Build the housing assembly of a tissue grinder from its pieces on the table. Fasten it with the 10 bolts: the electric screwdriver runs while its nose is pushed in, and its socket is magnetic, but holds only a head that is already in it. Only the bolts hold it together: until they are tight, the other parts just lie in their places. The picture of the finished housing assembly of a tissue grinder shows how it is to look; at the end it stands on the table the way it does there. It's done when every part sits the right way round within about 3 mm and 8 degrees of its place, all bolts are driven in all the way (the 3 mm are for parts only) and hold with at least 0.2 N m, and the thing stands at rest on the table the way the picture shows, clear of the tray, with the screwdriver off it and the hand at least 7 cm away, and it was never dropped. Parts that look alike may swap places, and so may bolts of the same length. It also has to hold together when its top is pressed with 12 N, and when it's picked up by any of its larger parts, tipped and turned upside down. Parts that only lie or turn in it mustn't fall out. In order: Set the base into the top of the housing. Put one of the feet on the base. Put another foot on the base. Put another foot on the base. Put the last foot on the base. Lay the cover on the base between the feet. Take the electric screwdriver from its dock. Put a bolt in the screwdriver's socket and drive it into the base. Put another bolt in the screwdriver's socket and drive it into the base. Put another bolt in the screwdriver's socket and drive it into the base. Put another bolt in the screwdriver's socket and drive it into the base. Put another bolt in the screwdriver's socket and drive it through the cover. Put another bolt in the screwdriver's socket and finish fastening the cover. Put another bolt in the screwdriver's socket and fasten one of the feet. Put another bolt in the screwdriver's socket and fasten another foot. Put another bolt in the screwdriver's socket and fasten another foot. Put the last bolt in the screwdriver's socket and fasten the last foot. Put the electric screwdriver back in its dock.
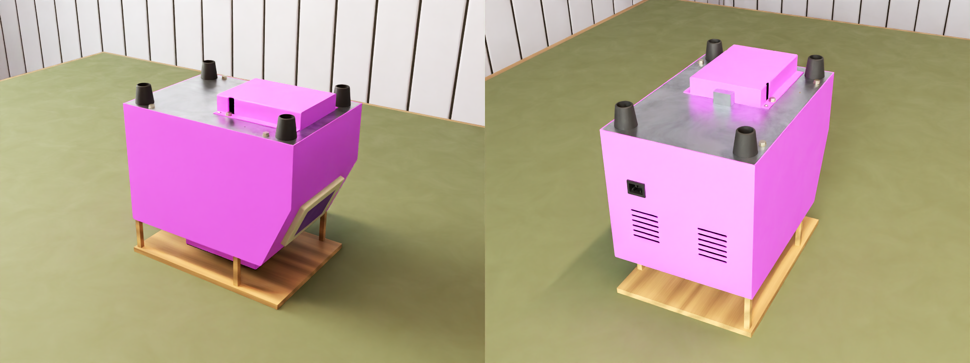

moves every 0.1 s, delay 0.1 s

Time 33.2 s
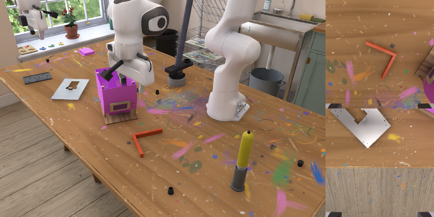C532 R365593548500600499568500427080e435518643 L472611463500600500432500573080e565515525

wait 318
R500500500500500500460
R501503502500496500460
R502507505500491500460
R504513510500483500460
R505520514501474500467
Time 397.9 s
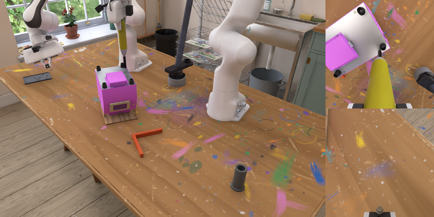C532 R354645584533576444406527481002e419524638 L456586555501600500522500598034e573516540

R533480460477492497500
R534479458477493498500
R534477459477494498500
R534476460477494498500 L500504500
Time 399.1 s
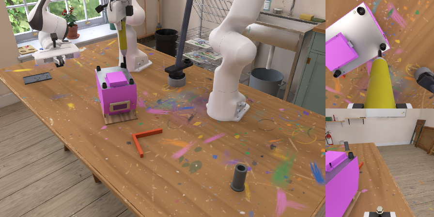C532 R387622544550516415414500449002e423523635 L456587555501600500522500598034e573516540

R500501500
hold
hold
hold
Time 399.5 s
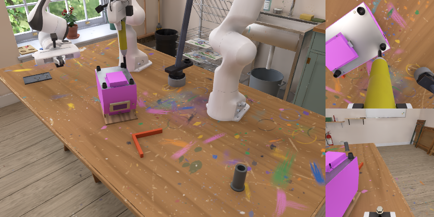C532 R387622544550516415414500449002e423523635 L456587555501600500522500598034e573516540

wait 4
R501500499
R504501494 L501501500
R508503487 L501498500
R514506476e503504486 L501492500
R519507468 L501486499
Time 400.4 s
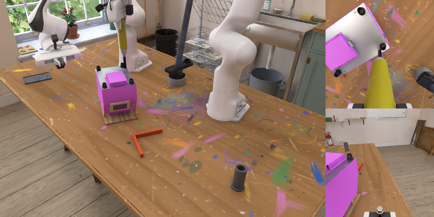C532 R389623540551516415414500449002e423524634 L456586555501600500522500598034e573516540

R524508462 L500478499
R523508461 L496478498
R519506467 L488482493
R513503477 L480487486
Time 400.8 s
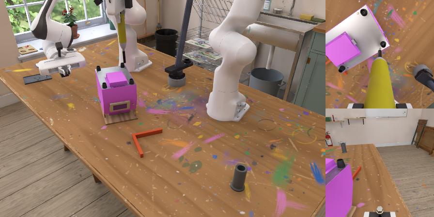C532 R399627524551516415414500448002e424527626 L455578554502600500522500598034e574516540

R506502489 L469491479
R502500496 L460492474
L455492469
L454491468
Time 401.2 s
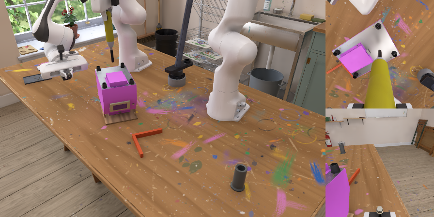C532 R401627519551516415414500449002e424528623 L440574545502600500522500598034e561516535

L453491469500502500500
R500500500 L453491473500506500500
L455492474501514501500
L459492476501522501500
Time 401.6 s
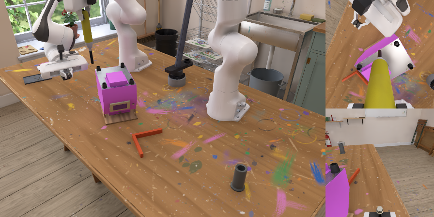C532 R401627520550516415414500449002e424528623 L420570532503600500528500596034e541521526

L462493477500530501500
L466496479500536501500
R500500500499500500500 L474501483500540501500
L482504487500539500500
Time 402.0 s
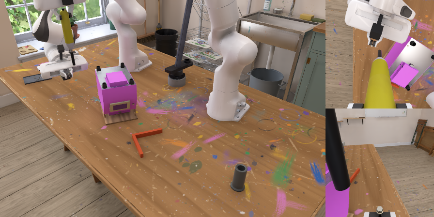C532 R401627519550516415414500449002e424528623 L405568523502600500570499571033e524530519

L490505493500531500500
R500500500 L496505497500521500500
L500502500500510501500
hold
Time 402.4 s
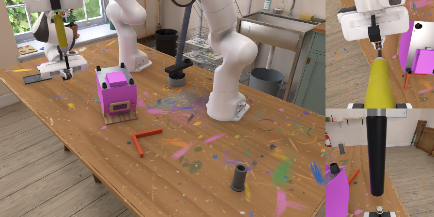C532 R401627520550515415414500449002e424528623 L401571520502600499593499536034e518535517

L500498500
hold
hold
hold
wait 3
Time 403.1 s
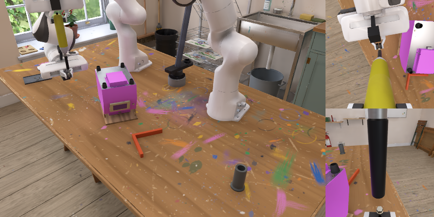C532 R401627520550515415414500449002e424528623 L401571520501600499593499536034e519535517

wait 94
R500498500
R501496500
R501493499
R501491499
R500491499
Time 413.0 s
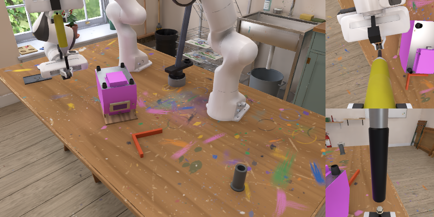C532 R401626519550515415414500449002e425528624 L401571520501600499593499536034e519535517

R500493500
R500496501
R499496501
R499496501
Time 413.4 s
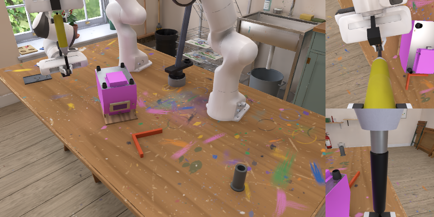C532 R401623519550515415414500449002e426527625 L401571520501600499593499536034e519535517

R500496500
L500500500500499500500
L500501500500496500500
R500497500 L500502500500490500500
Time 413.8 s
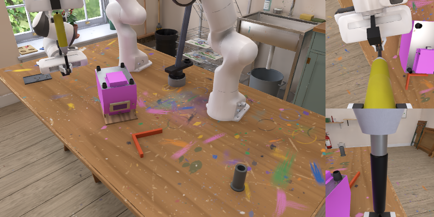C532 R401622520550515415414500449002e426526626 L401570520501600499593499537034e519535517

L500501500500482500500
L500501500500474500500
L500501499500468500500
R500499500 L501501500500464500500
